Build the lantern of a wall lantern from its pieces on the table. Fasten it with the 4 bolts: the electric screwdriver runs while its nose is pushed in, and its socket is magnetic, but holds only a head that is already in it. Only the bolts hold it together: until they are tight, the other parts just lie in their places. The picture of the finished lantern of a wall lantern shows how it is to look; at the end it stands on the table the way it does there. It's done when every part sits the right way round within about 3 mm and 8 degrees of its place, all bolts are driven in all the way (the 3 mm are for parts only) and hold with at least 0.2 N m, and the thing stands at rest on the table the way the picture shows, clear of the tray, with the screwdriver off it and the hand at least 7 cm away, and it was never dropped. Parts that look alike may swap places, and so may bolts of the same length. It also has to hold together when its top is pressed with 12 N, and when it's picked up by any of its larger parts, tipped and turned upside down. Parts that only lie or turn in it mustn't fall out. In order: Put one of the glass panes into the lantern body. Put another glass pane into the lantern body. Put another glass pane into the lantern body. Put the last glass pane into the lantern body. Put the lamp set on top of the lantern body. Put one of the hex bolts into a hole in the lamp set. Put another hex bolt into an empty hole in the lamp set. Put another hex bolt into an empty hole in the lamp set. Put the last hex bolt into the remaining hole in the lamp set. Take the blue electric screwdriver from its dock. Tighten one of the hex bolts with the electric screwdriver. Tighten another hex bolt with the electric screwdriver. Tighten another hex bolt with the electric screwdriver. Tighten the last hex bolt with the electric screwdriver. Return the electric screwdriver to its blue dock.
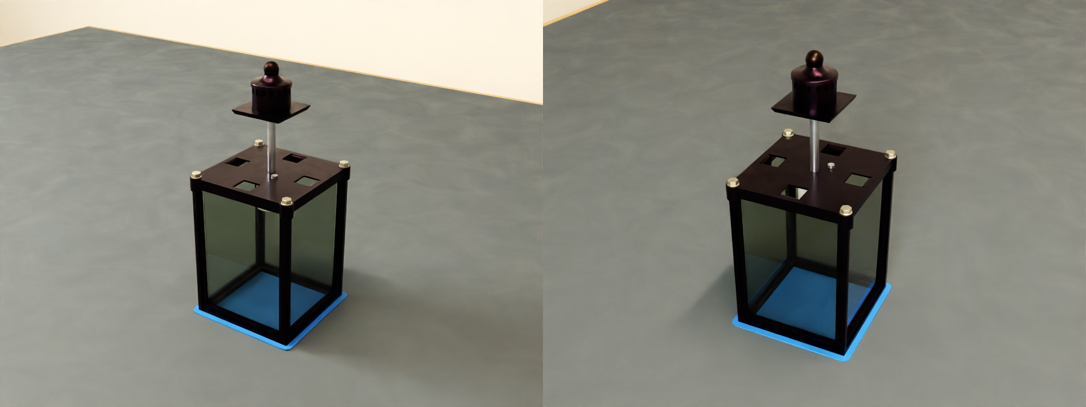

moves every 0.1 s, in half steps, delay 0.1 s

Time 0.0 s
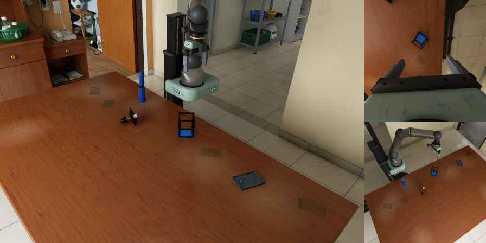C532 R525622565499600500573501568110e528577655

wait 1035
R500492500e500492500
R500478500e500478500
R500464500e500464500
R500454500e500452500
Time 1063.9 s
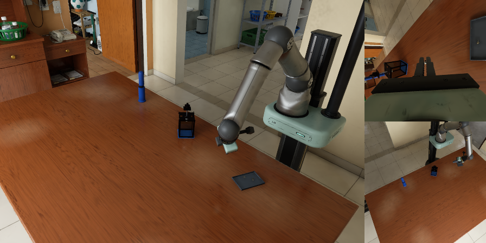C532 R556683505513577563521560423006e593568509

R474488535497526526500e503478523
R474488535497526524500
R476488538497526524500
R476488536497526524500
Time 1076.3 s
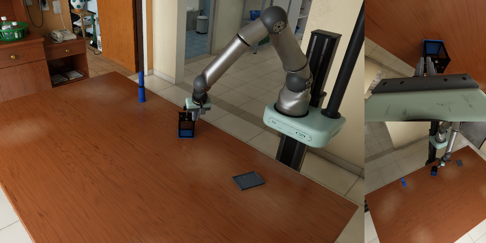C532 R526681551495595532402501481006e590558527

hold
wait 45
R500502500
R500506500e499506506
R500512500
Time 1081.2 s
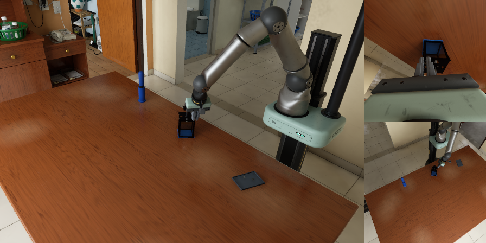C532 R526681551495595532402501481006e590559528

R500512502
R500510500e502512500
hold
R500500500e496496499
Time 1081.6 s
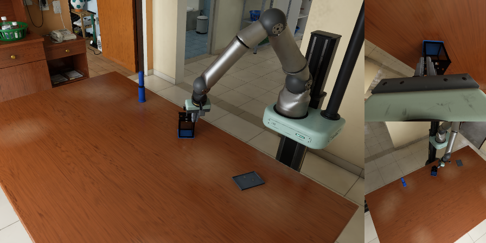C532 R526683551495595532402501481006e590561528

hold
hold
hold
hold
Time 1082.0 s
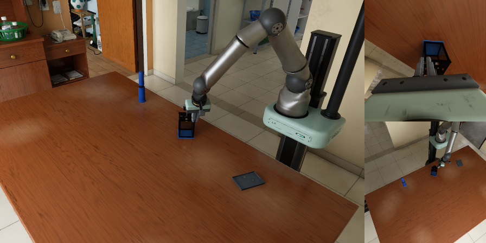C532 R526683551495595532402501481006e589560528

hold
hold
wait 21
R502500500
hold
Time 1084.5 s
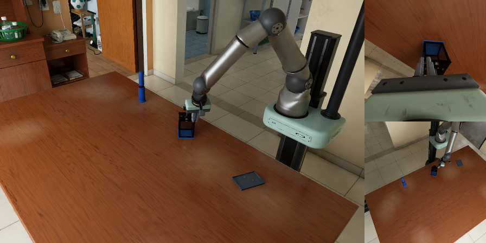C532 R526683551495595532402501481006e589560528

hold
hold
hold
hold
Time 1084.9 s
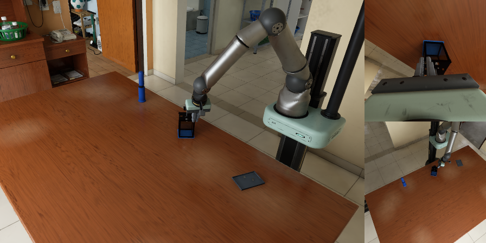C532 R526683551495595532402501481006e589560528

hold
hold
hold
hold
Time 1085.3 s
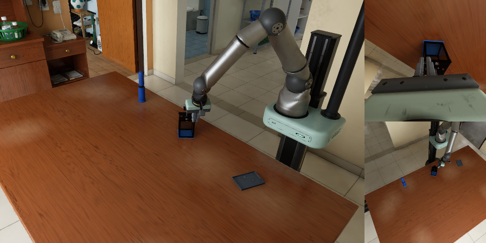C532 R526683551495595532402501481006e589560528

hold
hold
hold
hold
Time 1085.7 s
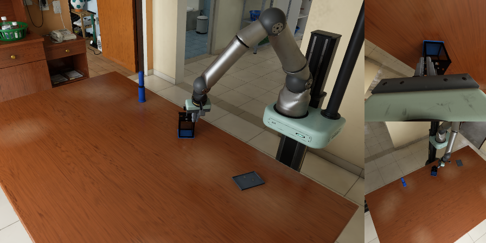C532 R526683551495595532402501481006e589560528

hold
hold
hold
hold
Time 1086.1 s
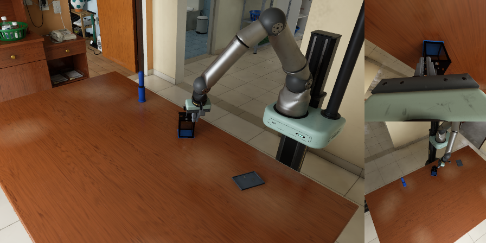C532 R526683551495595532402501481006e589560528

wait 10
R500502500
hold
R500502500
hold
hold
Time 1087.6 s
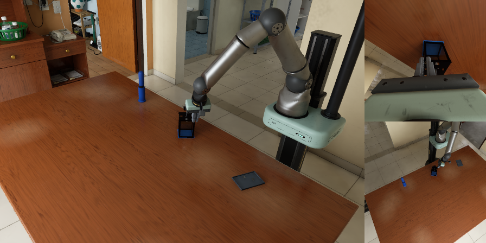C532 R526683551495595532402501481006e589560528

hold
hold
hold
hold
hold
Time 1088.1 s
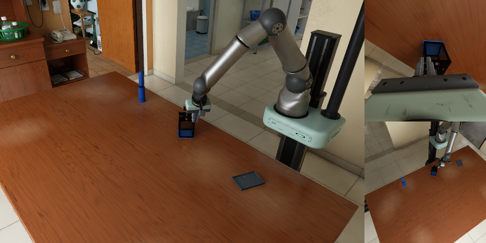C532 R526683551495595532402501481006e589560528

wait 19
R500500500
hold
hold
hold
hold
hold
hold
hold
hold
R500500500500500500514
R500500500500500500508
hold
hold
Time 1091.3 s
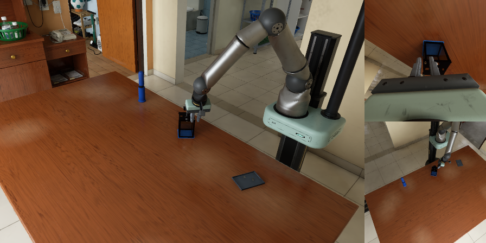C532 R526683551495595532402501481014e589560528

hold
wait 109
R501490496
R502474490500500500496
R506466479501496496500
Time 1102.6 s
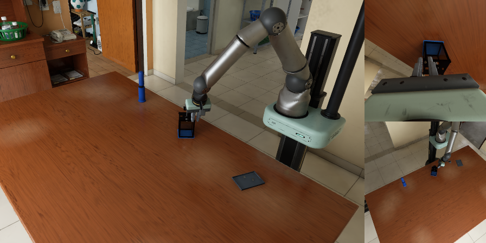C532 R526680550495595532402501481014e591558528

R514466470500488490500
R520480465502482482500
R523496466503478476500
R526506465501476474500
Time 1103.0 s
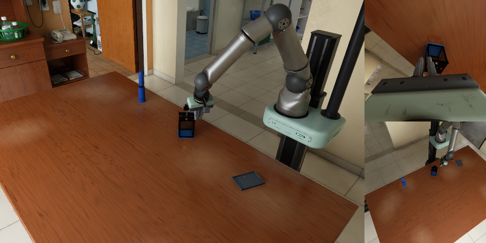C532 R531676542504594533407516466010e593557528

R526506463499476473500
R529508461499474473500
R529510459497474475500
R529510459497476475500
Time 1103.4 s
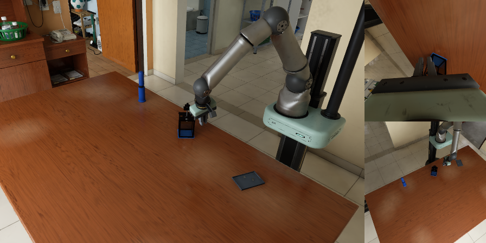C532 R536678534515593534419531451010e591559527

R527508459495476474500
R527508457496476473500
R529508459493476474500
R529508457493476474500
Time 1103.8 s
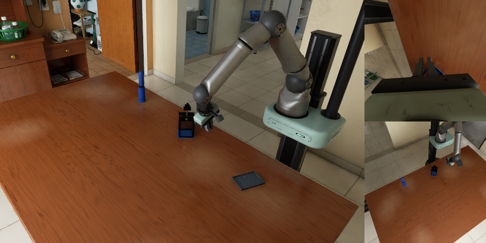C532 R543680523528590535439544434010e588562525

R529508459493478474500
R529512457491478474500
R529512457489476473500
R529512459489478473500
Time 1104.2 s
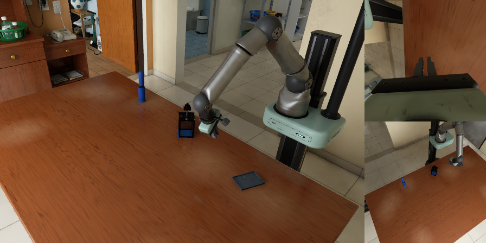C532 R550682513540585535462550422010e585567522

R527512459489478473500e476526497
R527514457487478475500
R527514459487480475500
R527514457487480475500
